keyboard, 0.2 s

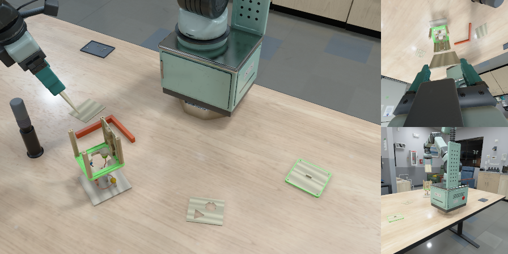R -286 507 665, 28 94 20, -56 -1 83, 77. Camera 893, 1 70 72, 100 -1 0

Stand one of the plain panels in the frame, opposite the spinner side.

> a6 f38 s11 i1 e1 l2 x10
